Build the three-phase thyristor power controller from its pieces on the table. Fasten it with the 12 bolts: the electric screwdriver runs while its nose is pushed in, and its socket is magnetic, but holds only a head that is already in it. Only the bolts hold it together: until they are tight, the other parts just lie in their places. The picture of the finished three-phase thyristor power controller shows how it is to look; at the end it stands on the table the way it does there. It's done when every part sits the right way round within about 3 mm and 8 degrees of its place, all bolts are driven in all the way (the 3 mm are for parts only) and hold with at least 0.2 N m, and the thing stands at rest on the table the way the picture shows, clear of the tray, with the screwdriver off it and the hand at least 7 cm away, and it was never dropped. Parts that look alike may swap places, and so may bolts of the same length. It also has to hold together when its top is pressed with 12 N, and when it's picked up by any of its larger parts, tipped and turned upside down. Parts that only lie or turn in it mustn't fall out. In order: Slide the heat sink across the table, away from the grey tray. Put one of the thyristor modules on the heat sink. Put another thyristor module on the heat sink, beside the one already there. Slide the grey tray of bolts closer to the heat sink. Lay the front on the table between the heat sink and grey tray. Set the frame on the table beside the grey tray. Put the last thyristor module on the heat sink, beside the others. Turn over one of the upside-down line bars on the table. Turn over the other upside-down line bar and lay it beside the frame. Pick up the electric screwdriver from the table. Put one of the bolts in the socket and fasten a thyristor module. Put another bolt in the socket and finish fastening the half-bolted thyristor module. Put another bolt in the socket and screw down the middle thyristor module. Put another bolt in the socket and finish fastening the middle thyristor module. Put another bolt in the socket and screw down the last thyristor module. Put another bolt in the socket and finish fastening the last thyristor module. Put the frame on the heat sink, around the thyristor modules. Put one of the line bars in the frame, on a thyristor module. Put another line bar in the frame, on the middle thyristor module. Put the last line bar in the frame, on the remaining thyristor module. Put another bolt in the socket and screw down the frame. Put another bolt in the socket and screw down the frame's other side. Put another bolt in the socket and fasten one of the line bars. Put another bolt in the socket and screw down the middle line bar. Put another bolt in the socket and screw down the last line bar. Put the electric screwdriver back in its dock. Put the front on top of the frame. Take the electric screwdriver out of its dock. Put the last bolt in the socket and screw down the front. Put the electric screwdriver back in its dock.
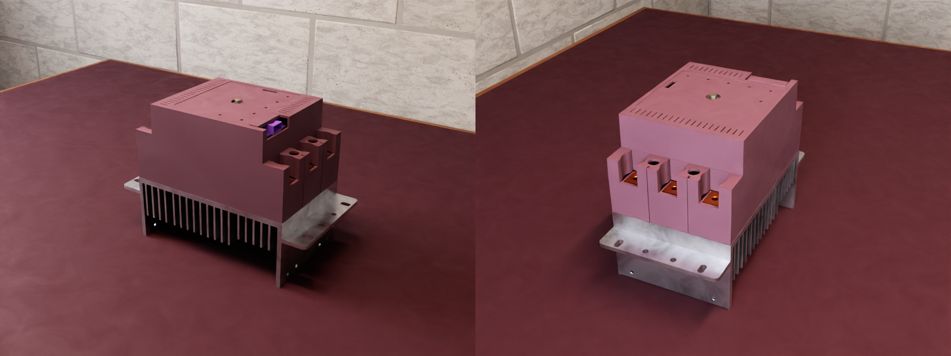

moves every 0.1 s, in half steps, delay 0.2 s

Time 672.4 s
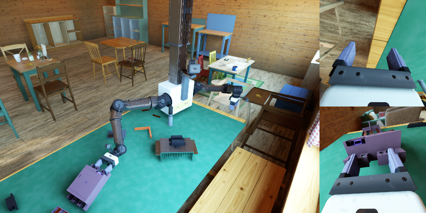C532 R409736441451502413413502549071e420691550 L673737625501600500436500423082e678725699

hold
hold
hold
hold
hold
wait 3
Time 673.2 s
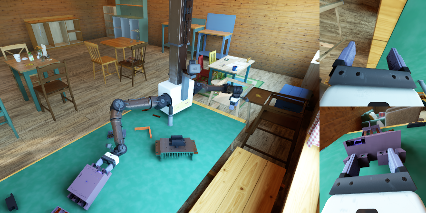C532 R410736442451502413413501549071e420690550 L673737625501600500436500423082e678725699

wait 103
R500492500503500497500
R503480503511500493500
R506466505517500488500
R506454508524500486500
R505450509528500485500
R502454507528500485500
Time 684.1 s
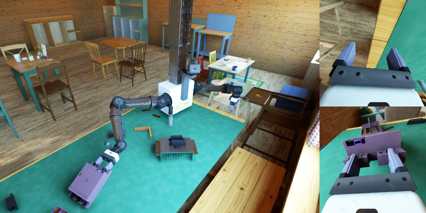C532 R411731443451513414413502549071e420687553 L673737625501600500436500423082e678725699

R500460503528500482500
R500464500530502483500
R502468501530502483500e543430489
R500472500530502483500e551432482
R500474497530500483500e549446478
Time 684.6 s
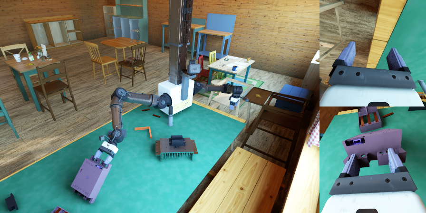C532 R411720444455542421413501550071e424670556 L673737625500600500436500423082e678725699

R498474493530500483500e528476482
R496476492530500483500
R495478491531500484500
R492480485531500484500
R491480480532500483500
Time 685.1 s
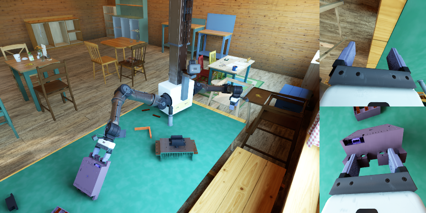C532 R411713443463568437414501551071e433661552 L673737625501600500436500423082e678725699

R489484478528498485500
R490488481521498487500
R492494488515498492500
R497498495507500495500
hold
